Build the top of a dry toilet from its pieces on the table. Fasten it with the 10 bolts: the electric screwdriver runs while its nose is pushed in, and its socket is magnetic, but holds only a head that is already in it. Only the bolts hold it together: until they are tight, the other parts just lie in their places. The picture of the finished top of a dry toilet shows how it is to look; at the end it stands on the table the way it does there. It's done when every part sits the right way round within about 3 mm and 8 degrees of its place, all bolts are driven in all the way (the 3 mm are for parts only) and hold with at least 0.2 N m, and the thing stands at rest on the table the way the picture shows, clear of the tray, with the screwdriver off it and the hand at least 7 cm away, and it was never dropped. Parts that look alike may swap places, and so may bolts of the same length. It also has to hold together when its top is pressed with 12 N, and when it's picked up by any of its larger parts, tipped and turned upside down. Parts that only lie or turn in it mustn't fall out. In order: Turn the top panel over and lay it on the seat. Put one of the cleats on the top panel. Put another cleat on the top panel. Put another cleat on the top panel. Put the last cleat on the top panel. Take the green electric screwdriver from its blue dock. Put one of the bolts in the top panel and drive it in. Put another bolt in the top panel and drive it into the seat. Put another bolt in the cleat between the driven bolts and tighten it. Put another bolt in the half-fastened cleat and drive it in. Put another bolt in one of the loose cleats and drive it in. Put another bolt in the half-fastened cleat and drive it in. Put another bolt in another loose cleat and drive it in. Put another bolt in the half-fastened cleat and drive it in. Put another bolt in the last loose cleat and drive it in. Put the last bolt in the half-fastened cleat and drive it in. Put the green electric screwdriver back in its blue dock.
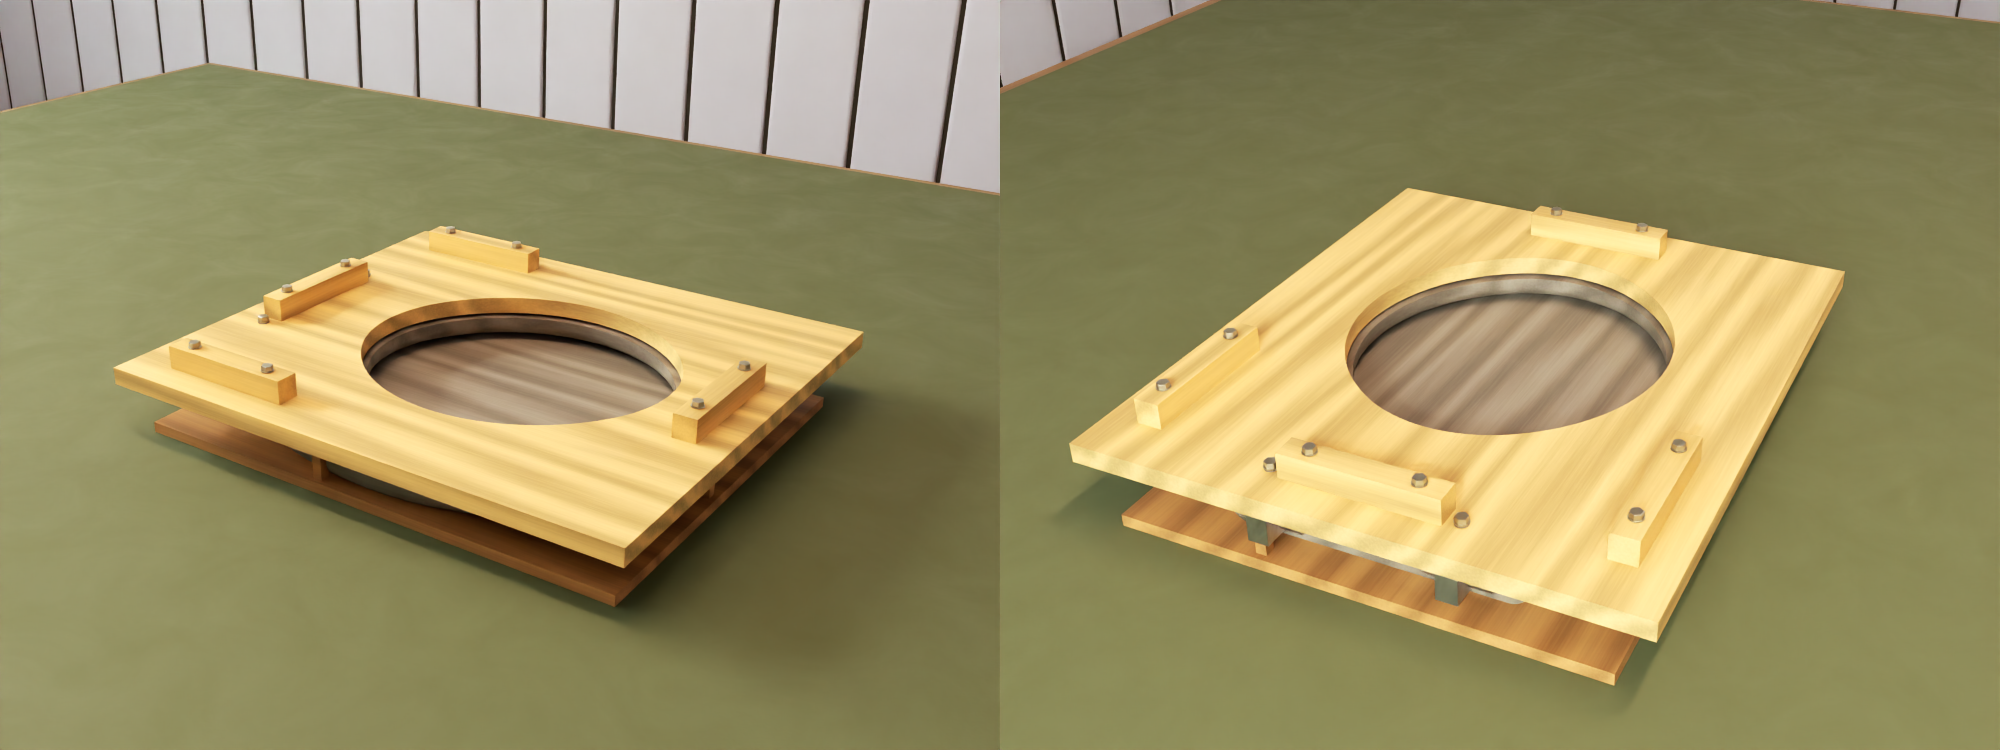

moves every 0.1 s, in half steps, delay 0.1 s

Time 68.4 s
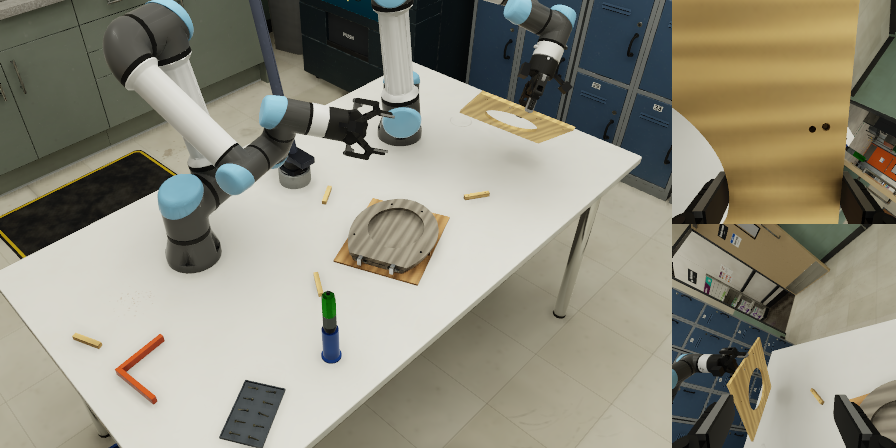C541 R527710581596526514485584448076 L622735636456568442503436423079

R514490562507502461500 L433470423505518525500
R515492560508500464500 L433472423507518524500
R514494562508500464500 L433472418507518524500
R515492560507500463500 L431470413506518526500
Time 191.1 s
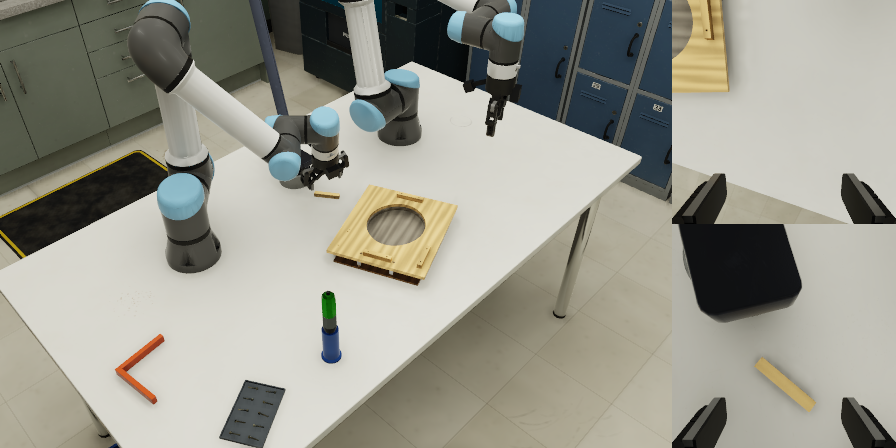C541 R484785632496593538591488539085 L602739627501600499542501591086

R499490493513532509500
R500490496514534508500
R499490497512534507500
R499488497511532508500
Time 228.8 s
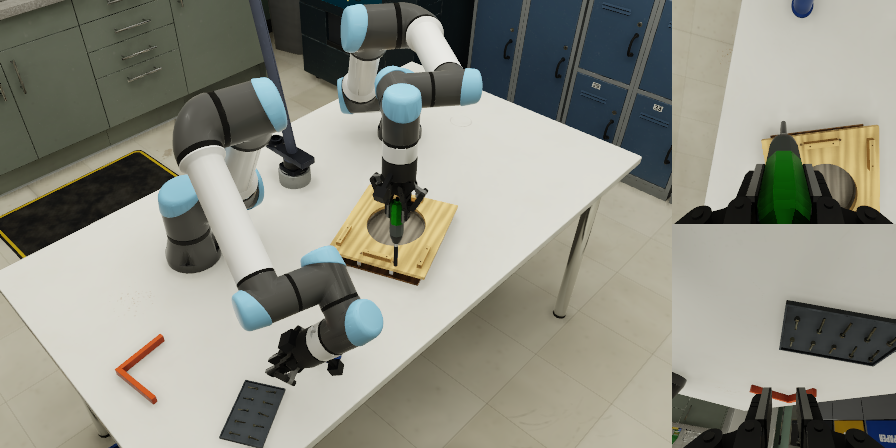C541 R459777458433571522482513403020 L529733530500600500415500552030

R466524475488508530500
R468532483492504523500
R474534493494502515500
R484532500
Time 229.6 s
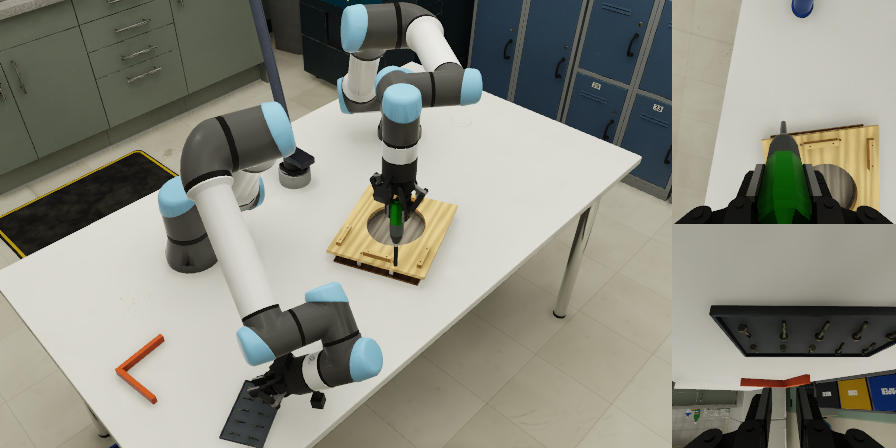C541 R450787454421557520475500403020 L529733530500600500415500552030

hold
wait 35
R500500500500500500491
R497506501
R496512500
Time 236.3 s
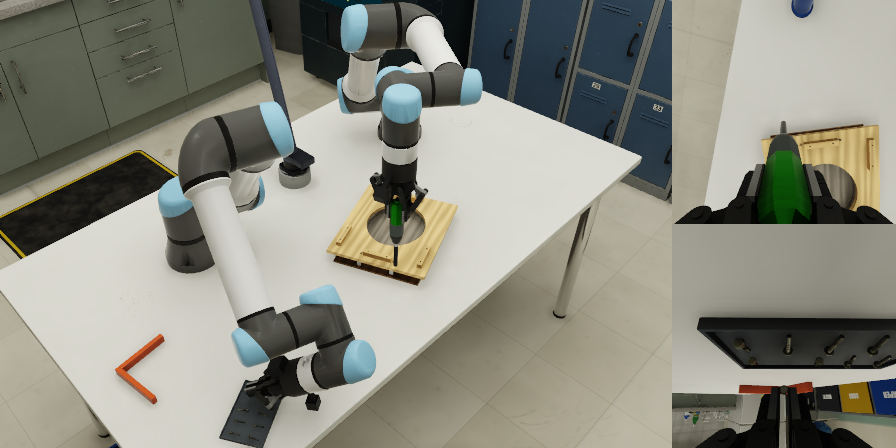C541 R448787456422559520475499403006 L529733530500600500415500552030

R532468567490506476500
R542478582488506471500
R548482587486508467500
R552488589485510465500
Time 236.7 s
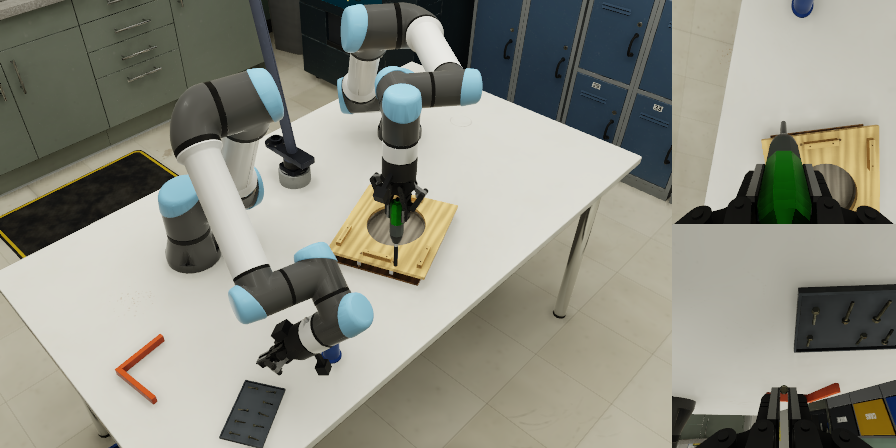C541 R456782473436575517470496405006 L529733530500600500415500552030

R554490590485510465500
R555490591485508465500
R558488595483508464500
R556488594485508465500
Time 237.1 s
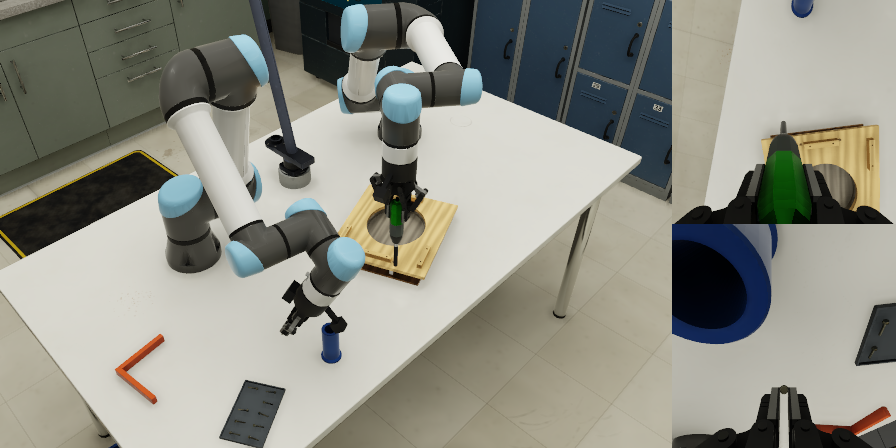C541 R467780491455589511464493407006 L529733530500600500415500552030

R554486593485508465500
R552484594486510463500
R552482594486510463500
R553484595485508465500
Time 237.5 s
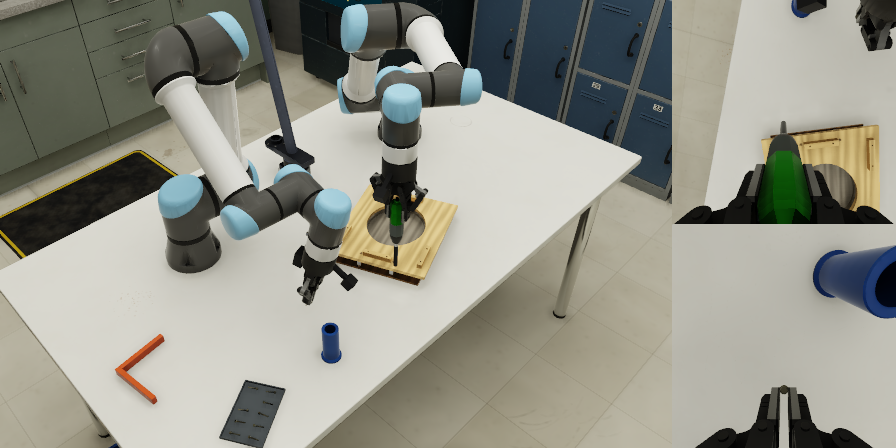C541 R479776513483599501455493411006 L529733530500600500415500552030

R553486595485508465500
R555488596485508465500
R558488595485508465500
R557488592485508465500
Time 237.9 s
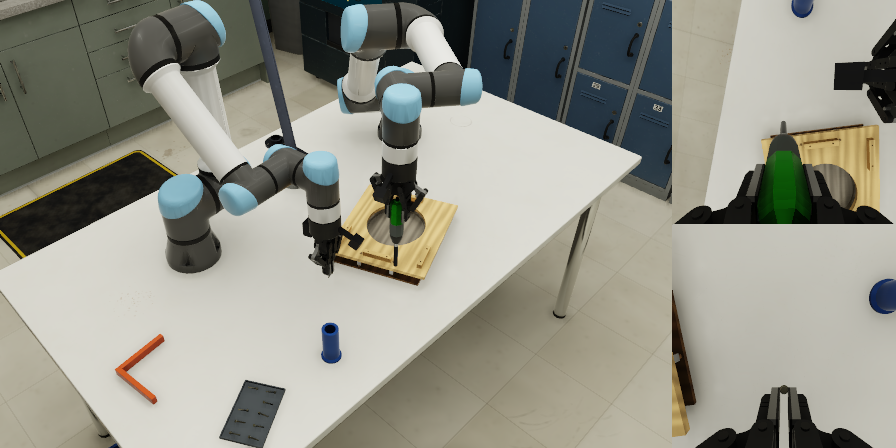C541 R491773534508599489449495414006 L529733530500600500415500552030

R555486591486508463500
R551488591486508463500
R546490588485508465500
R536506572487506473500
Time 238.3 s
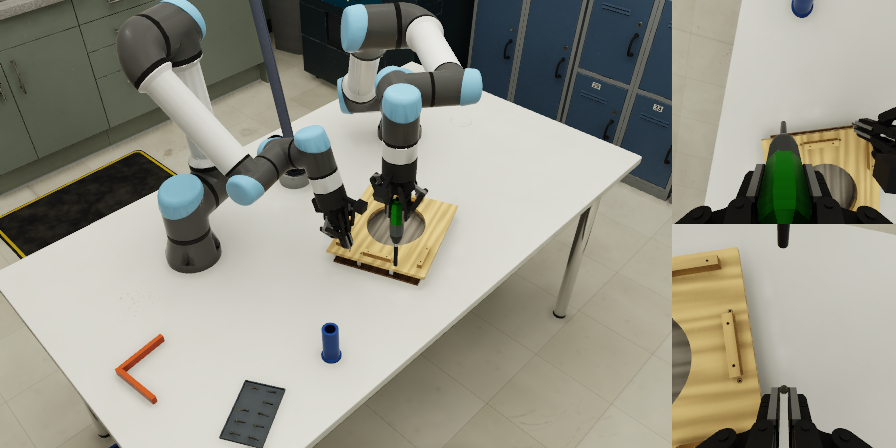C541 R501771552529593479443499418006 L529733530500600500415500552030

R530524550493504480500
R518542526495502488500
R508550507498500495500
R503548499
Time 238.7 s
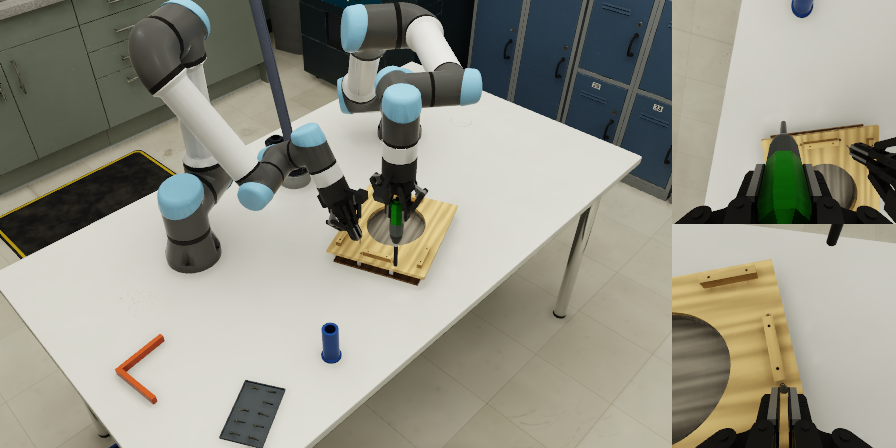C541 R506778561540588473441502419006 L529733530500600500415500552030

R503536499
R503518499
hold
hold
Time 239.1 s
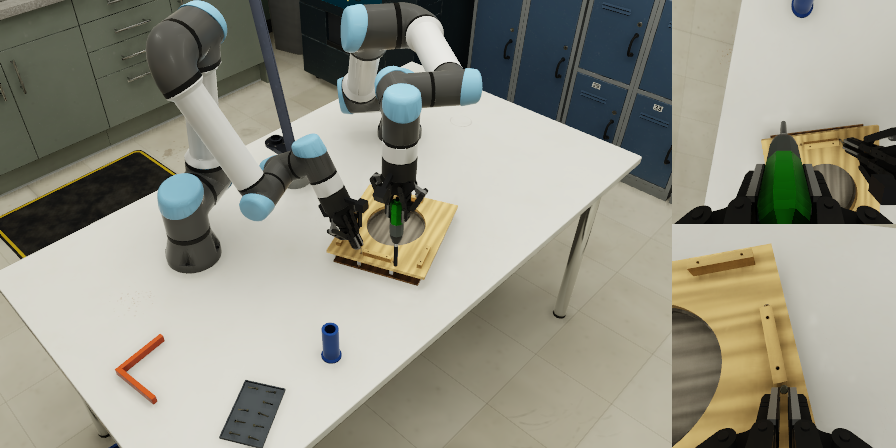C541 R506783561540587473441502419006 L529733530500600500415500552030

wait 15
R499502502
R499504502
R499504502
R501504503
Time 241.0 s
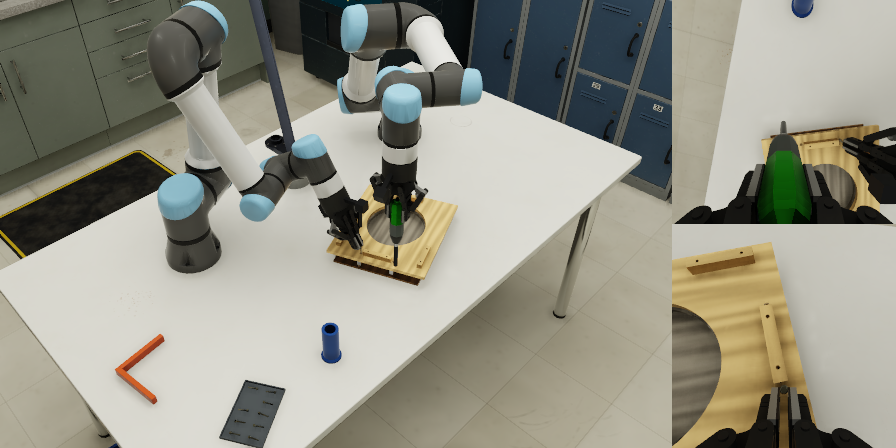C541 R506783561540588473441502419006 L529733530500600500415500552030

R501504503
hold
R498504499
hold
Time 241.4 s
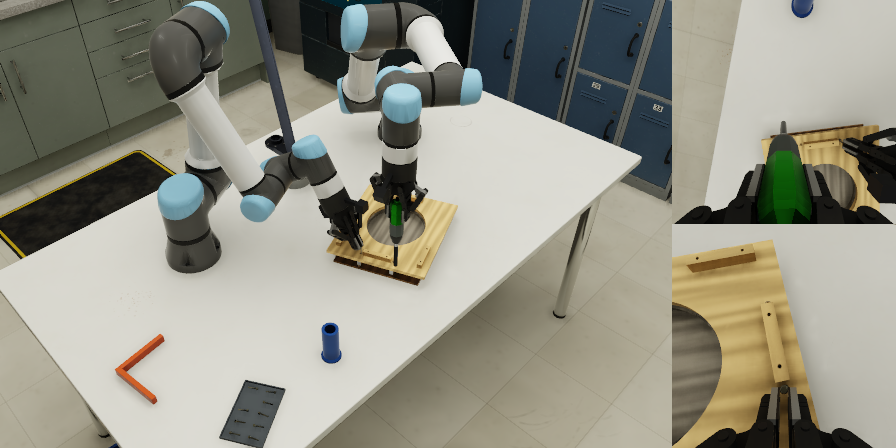C541 R506784561540587473441502419006 L529733530500600500415500552030

R500504500
hold
hold
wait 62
R500504500
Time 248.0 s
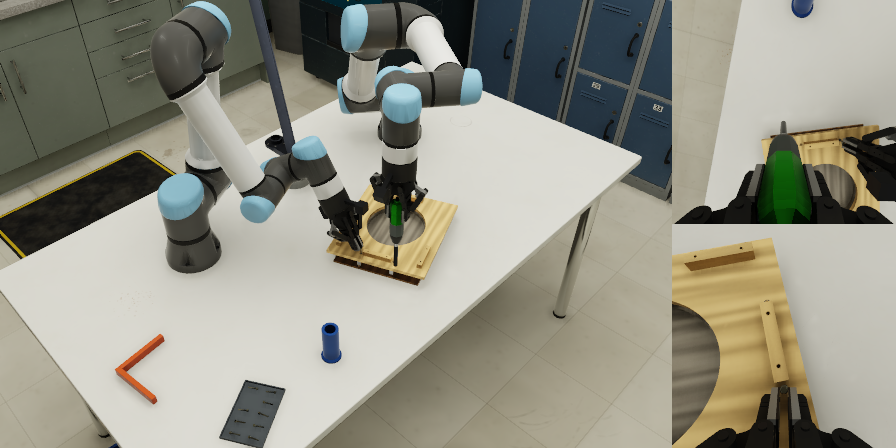C541 R506785561540587473441502419006 L529733530500600500415500552030

R502508501
hold
R502502501
R500502500
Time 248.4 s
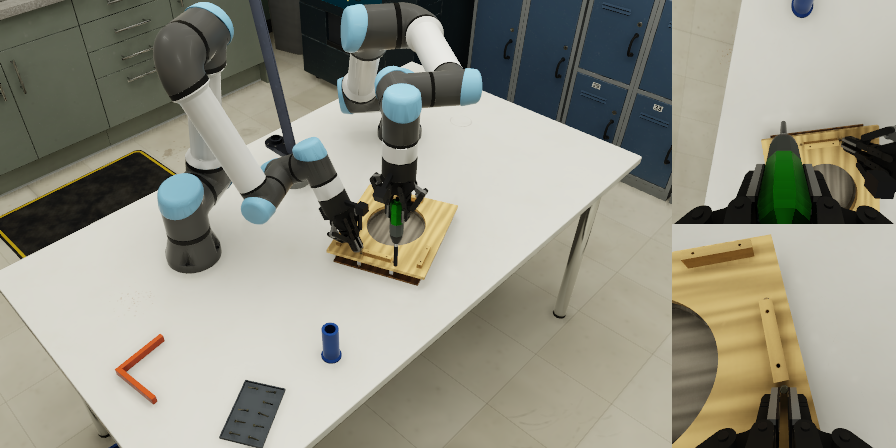C541 R506786561540588473441501419006 L529733530500600500415500552030

R500502500500500500514
R500500500500500500505
hold
hold
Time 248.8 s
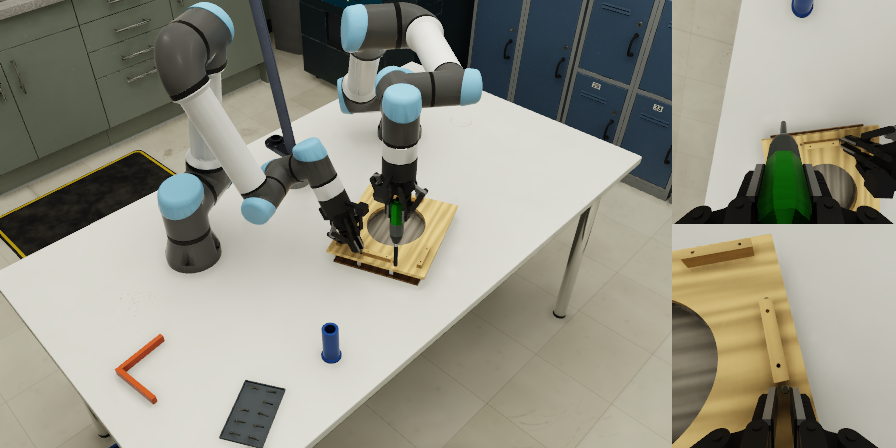C541 R506786561540588473441502419011 L529733530500600500415500552030

R500494500
R502484501
R501468498
R499452497503502499500
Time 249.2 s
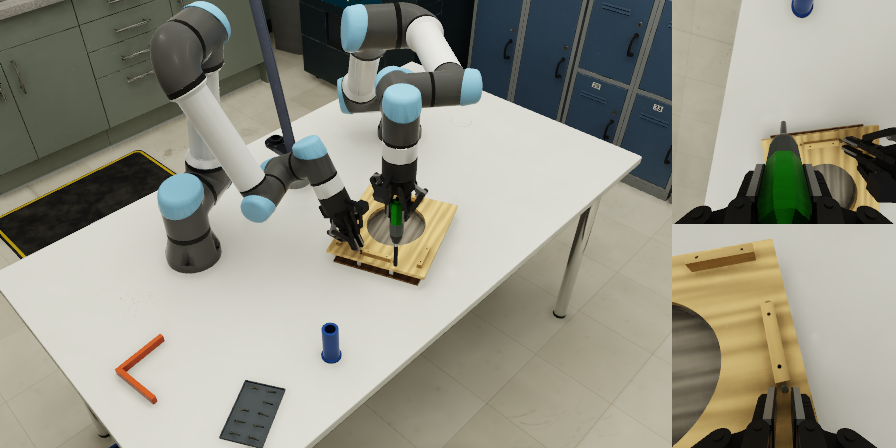C541 R506782561540587473441502419011 L529733530500600500415500552030

R494452490506508497509
R484470475513516493500
R477486463518522492500
R474492456521526491500
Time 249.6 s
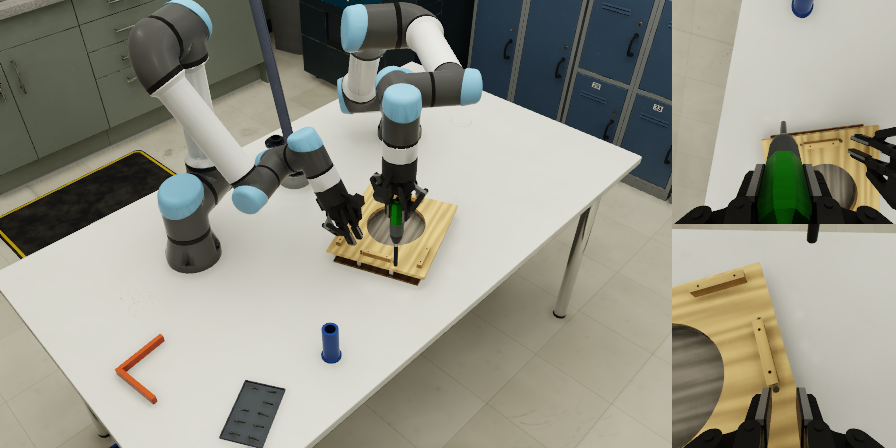C541 R504775556541588476433511426020 L529733530500600500415500552030

R474492452524528490500
R474496452524526490500
R472498451522526489500 L497498505
R472498451522528489500 L491500513
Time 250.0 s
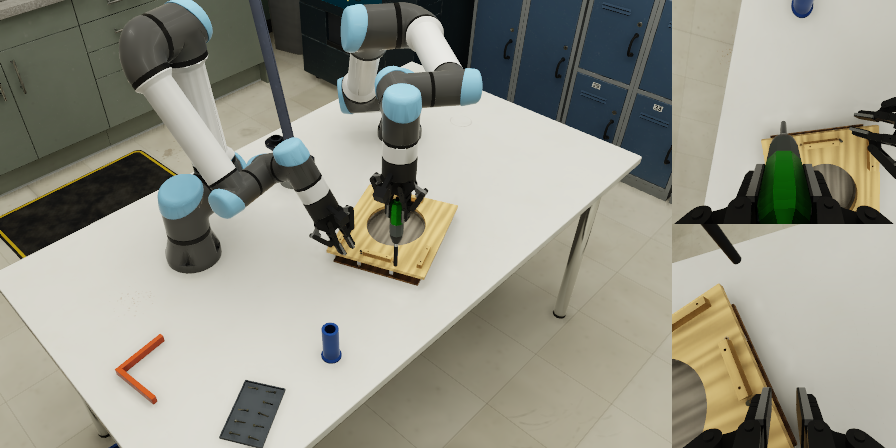C541 R498774546544588483422528444020 L528733530500600500415500552030

R470498450524528490500 L479502530
R472498451523528492500 L465506552
R470498454521528491500 L453508570
R472496455521528491500 L447512581
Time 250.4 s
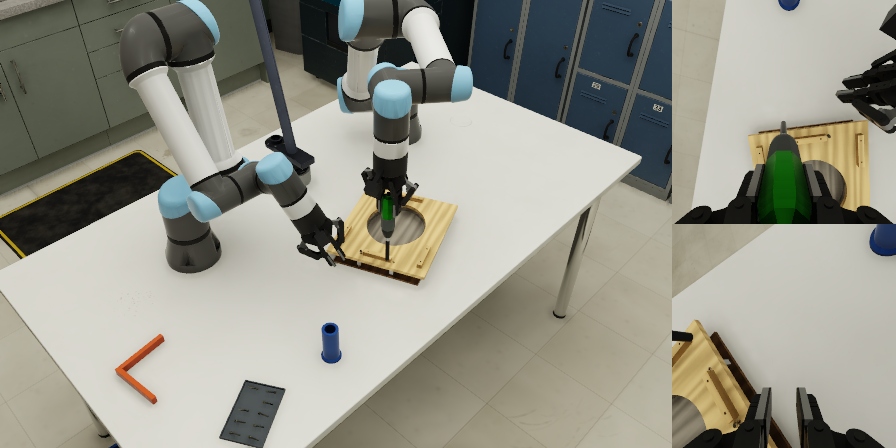C541 R492774536547587488416541465020 L523735538500600500415500552030

R474494456522528489500 L446510584
R473496454522528489500 L443508585500500500500
R474498452522526489500 L451514569
R476498453521526491500 L473524538500500500500
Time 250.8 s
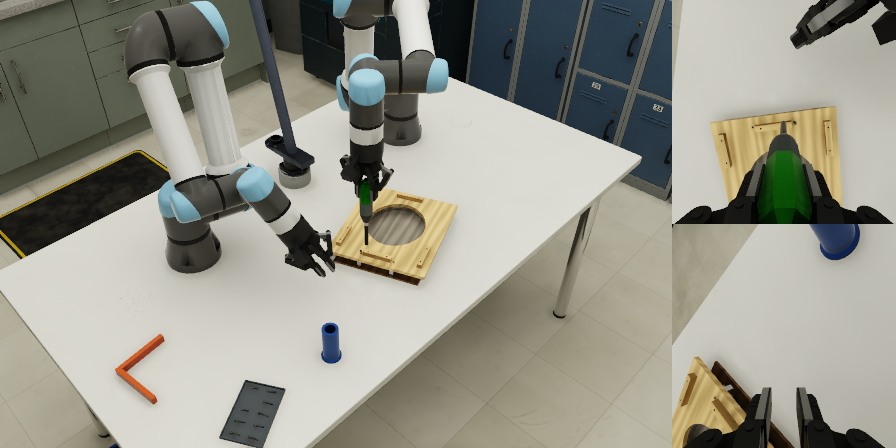C541 R486773525553584493415553494020 L510738557500600499415501552030

R476498453523528492500 L490526515
R476494451524528490500
R476494451522528489500 L500500500
R473498454522528489500
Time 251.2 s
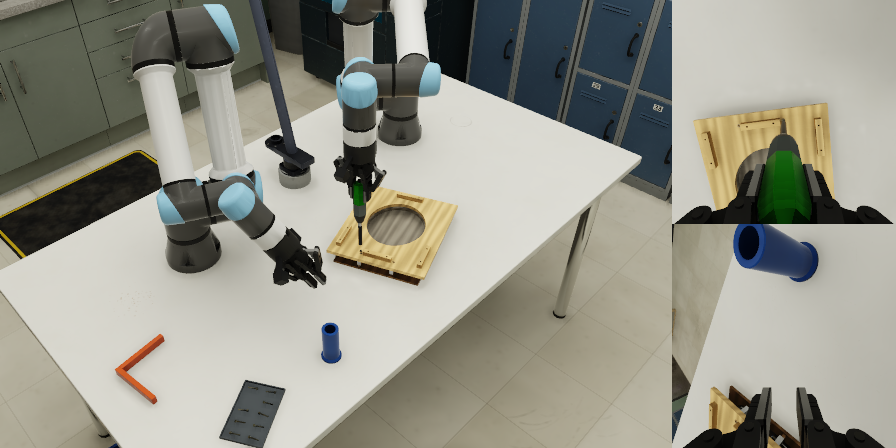C541 R480772515558581496421558521020 L508742559500600499415500552030

R472502455522528489500
R471502453521526491500
R472502451523526492500
R473504449522528489500
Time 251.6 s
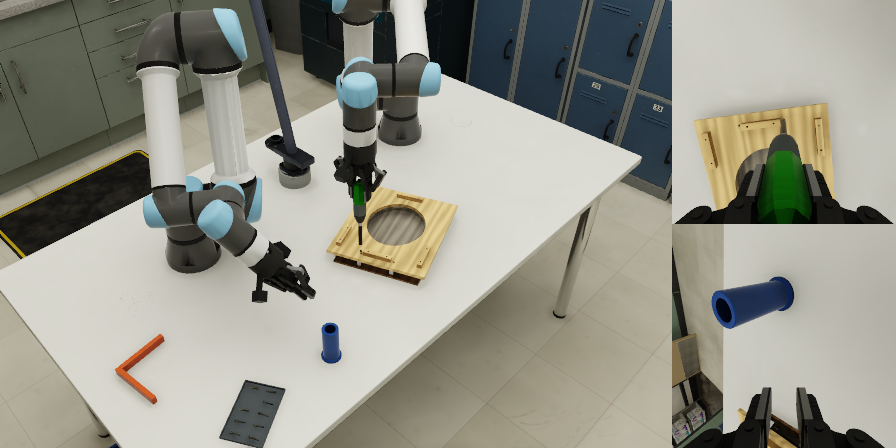C541 R474772504563577497432558545020 L508742559500600499415500552030

R472504451522528489500
R471506453522528489500
R472506451522528489500
R474506452522526489500
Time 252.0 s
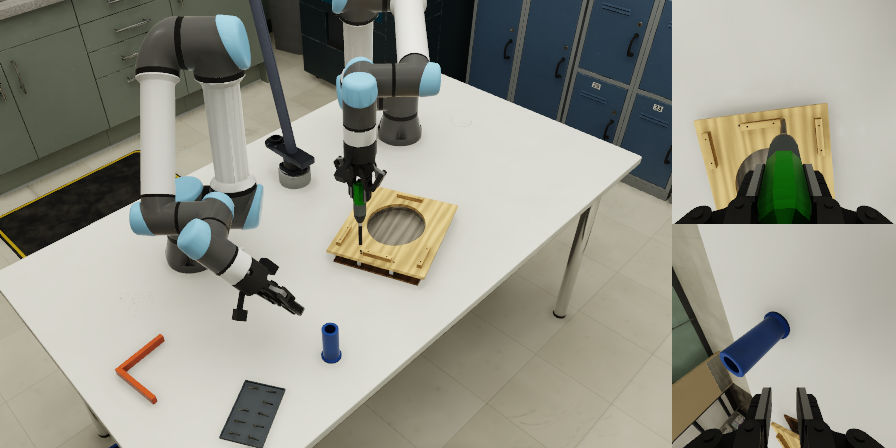C541 R469773495568573496447554565020 L508742559500600499415500552030

R473508454521526491500
R473510454521528491500
R474512452522528489500
R472512451524528490500
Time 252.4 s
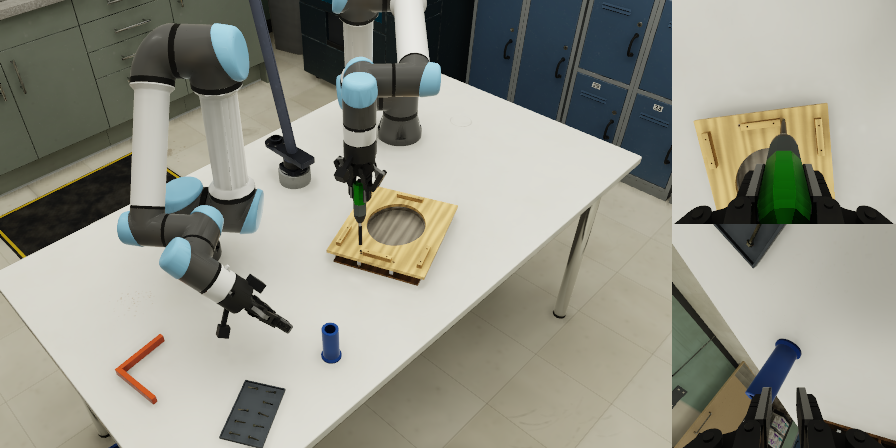C541 R463776483573568493468543584020 L508742559500600499415500552030

R473510449524528490500
R475504450522528489500
R474504452522528489500
R472504451522528489500
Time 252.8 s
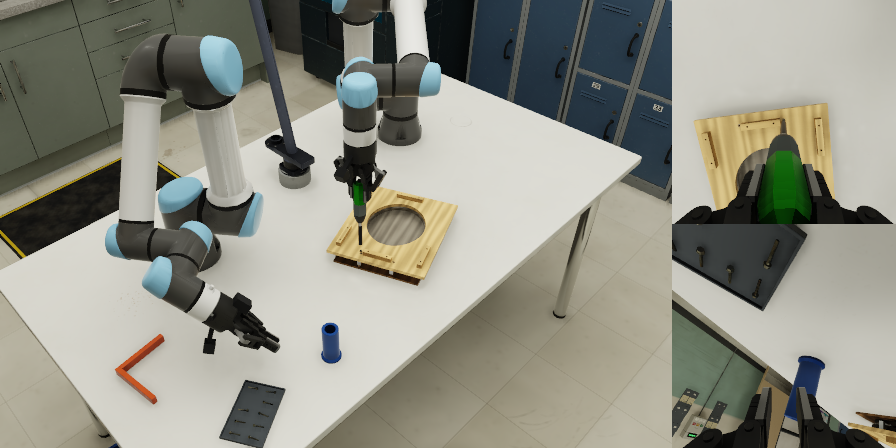C541 R457777472576563489490529595020 L508742559500600499415500552030

R472508451521528491500
R472510451522528489500
R471510453520528488500
R471510453522528489500
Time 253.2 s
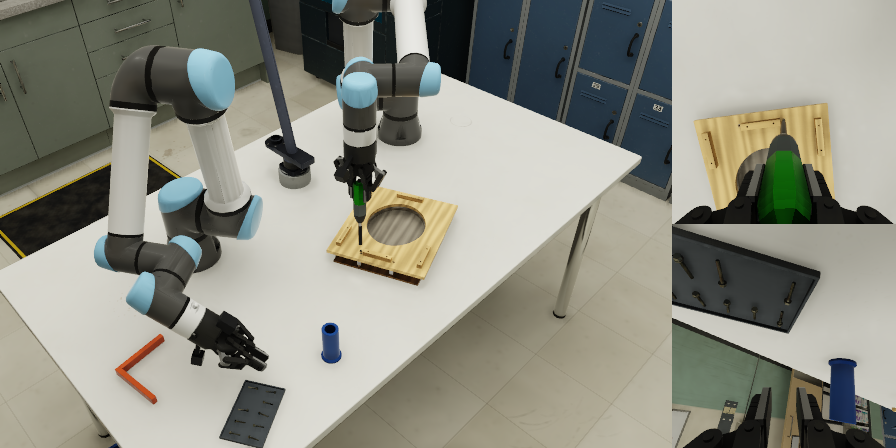C541 R451779463578560484509514599020 L508742559500600499415500552030

R477512458518524492500
R489524467513518493500
R499532477507512495500
R504532488
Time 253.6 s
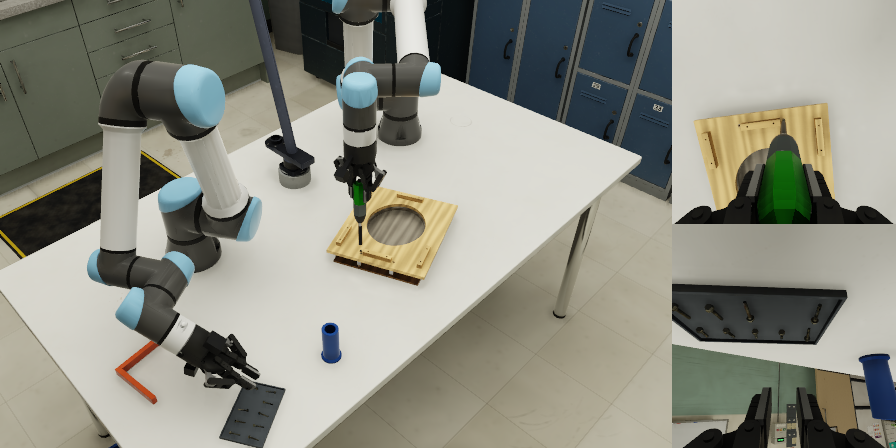C541 R448784454579558479526500597020 L508742559500600499415500552030

R506524497
R504512500500500500500
hold
hold
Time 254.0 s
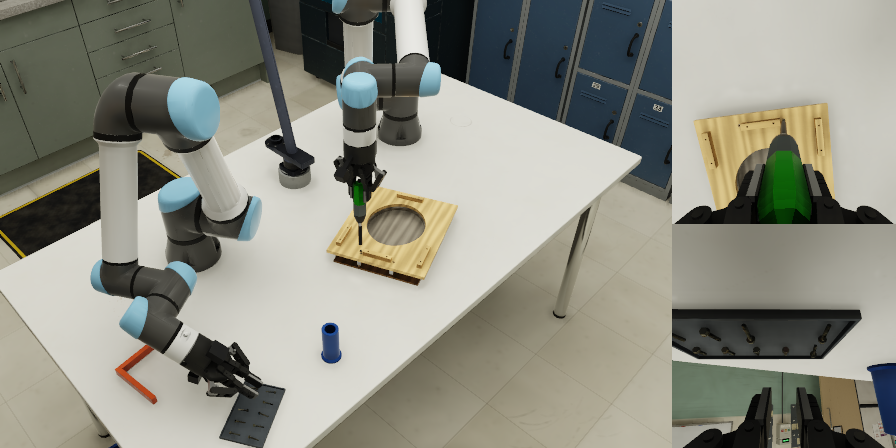C541 R449787454579558479526500597020 L508742559500600499415500552030

hold
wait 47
R500500500500500500491
R503508499 L499504502
R508518498 L499514502
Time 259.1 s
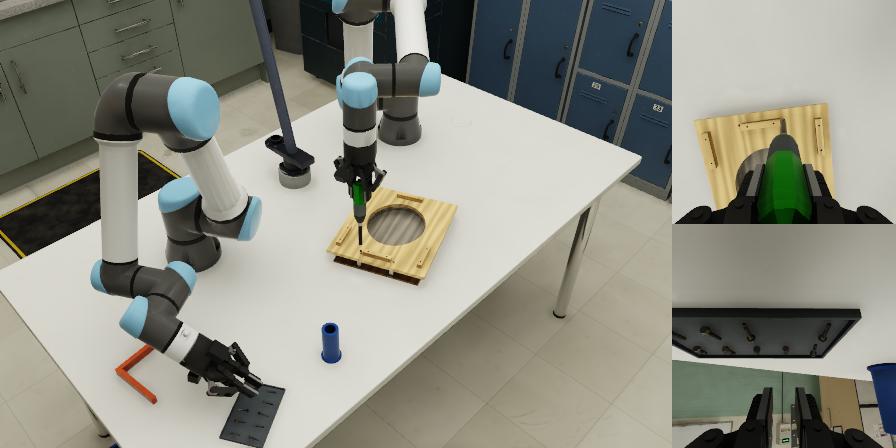C541 R449787454579558479526500597011 L508742559500600499415500552030

R513530498 L501520503
R514538499500498500500 L502524501
R513536500 L502520501
R507524499 L499516502
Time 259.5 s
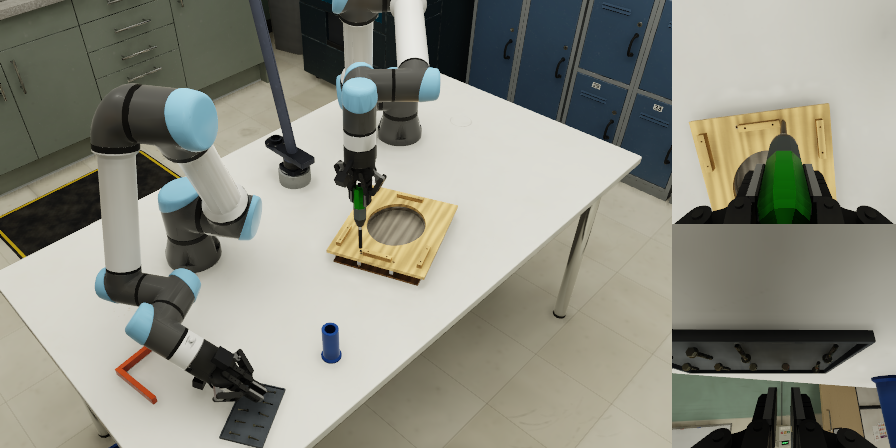C541 R451793453579558479525500597011 L508746559500600499415500552030

R503514499 L500508500
R501506498500500500489 L502508501
L502512501
L500514500
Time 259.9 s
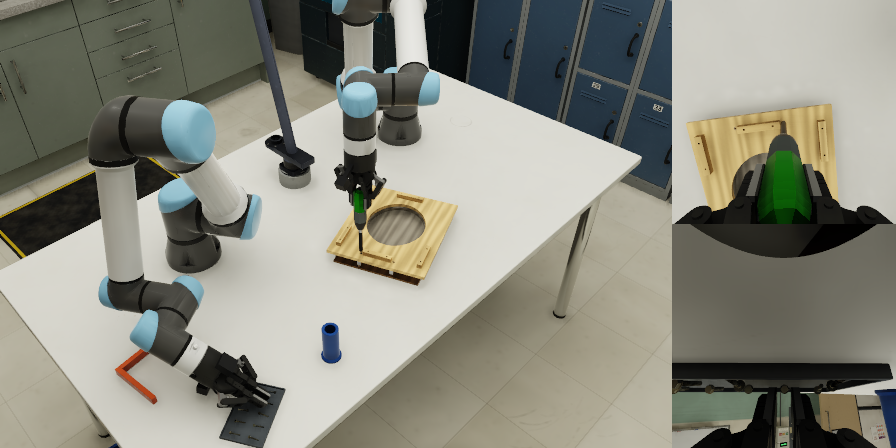C541 R452796453579558480525500597006 L509748560500600499415500552030

L501512498
hold
hold
hold
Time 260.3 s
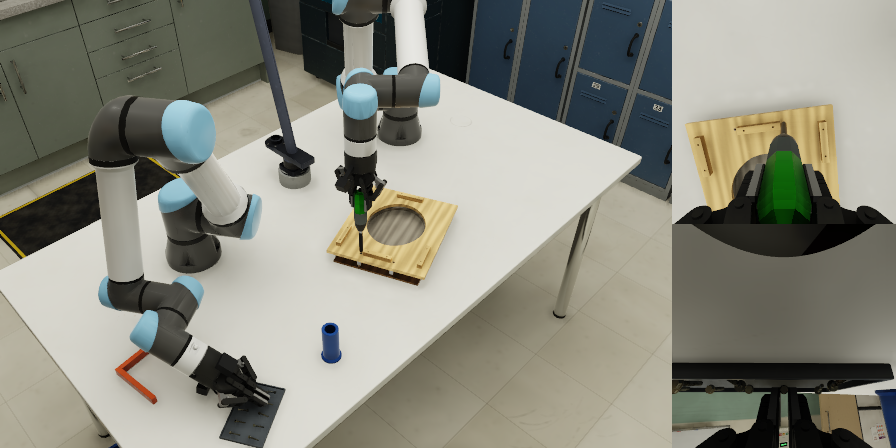C541 R452796453579558480525500597006 L509749559500600499415500552030

hold
hold
hold
hold
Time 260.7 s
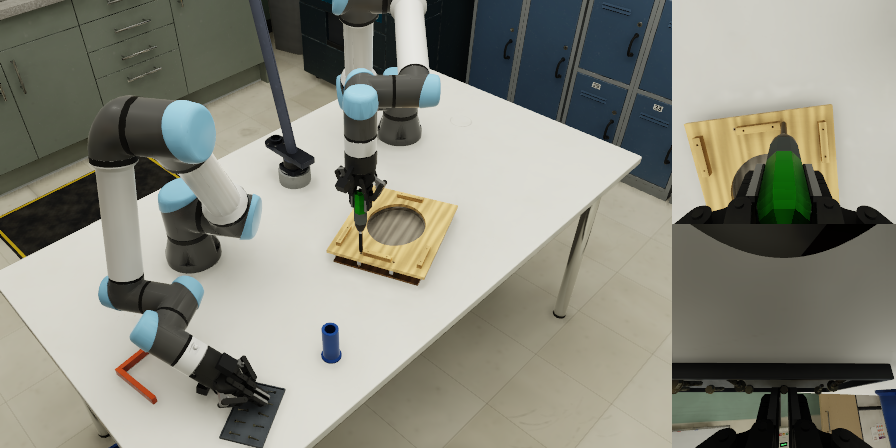C541 R452796453579558480525500597006 L509749559500600499415500552030

hold
hold
hold
hold
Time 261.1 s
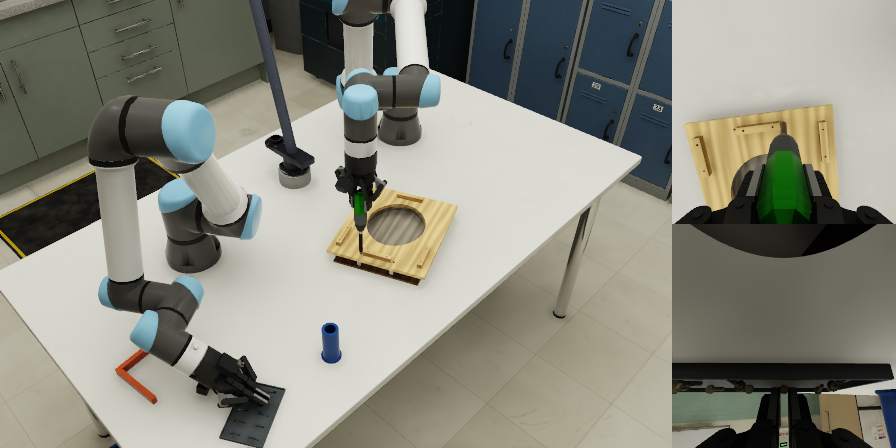C541 R452796453579558480525500597006 L509749559500600499415500552030

hold
R500498500
R500488500
R502474501 L499508502
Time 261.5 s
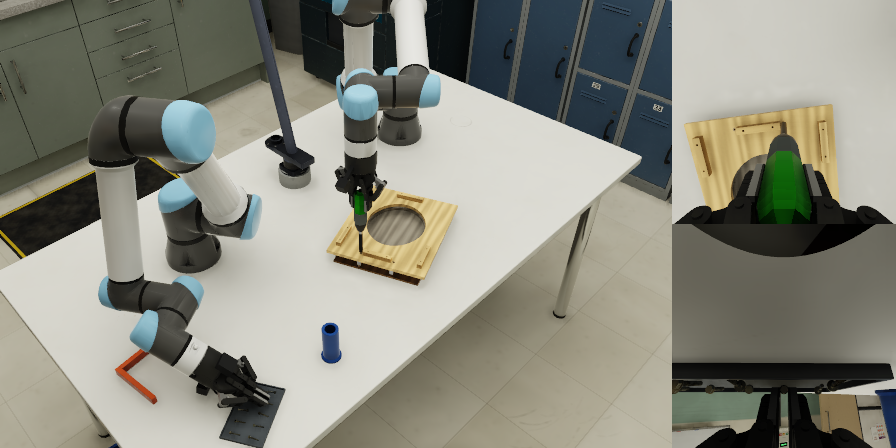C541 R452796453579558480525500597006 L509749559500600499415500552030

R504454502501500503500
R508438507502500505500
R518440517503500515500
R530456528506500523500 L500508500
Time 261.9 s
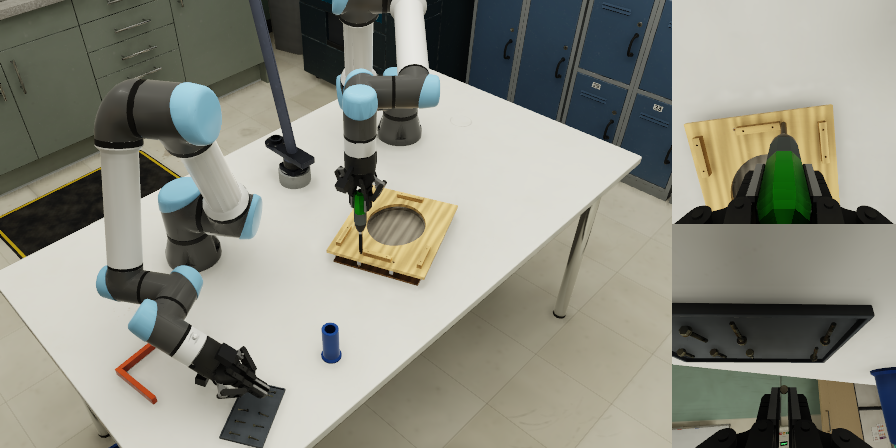C541 R453786454577560480525500597006 L509749559500600499415500552030

R539466537508500532500
R544472544511498535500
R546474545510498537500
R544474544509498539500 L502508501
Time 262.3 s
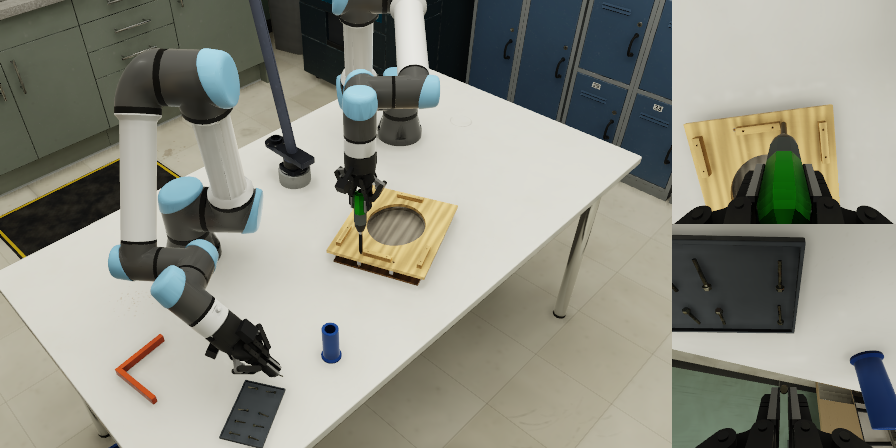C541 R461779461564575483525500597006 L509749559500600499415500552030

R543472542509500539500
R543472542511500538500
R543472542511498538500
R543472542510498537500
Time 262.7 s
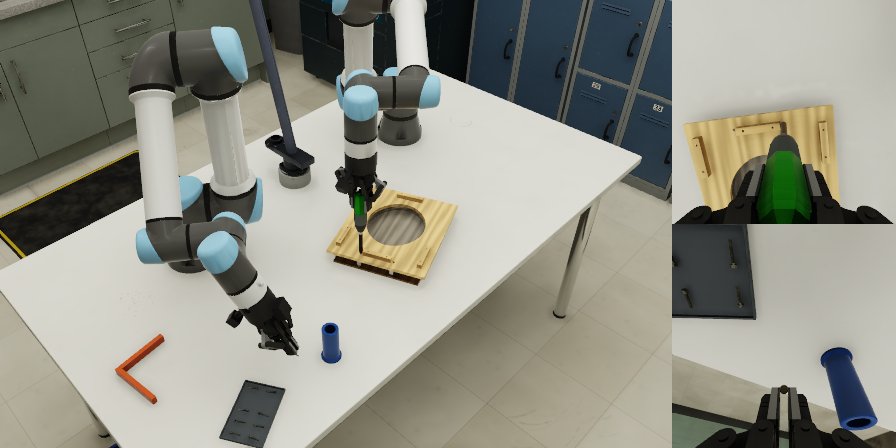C541 R471773472538592490524500597006 L509750559500600499415500552030

R547472544510498537500
R551476545510498537500
R556482548510500537500
R559488550509500534500 L499508502
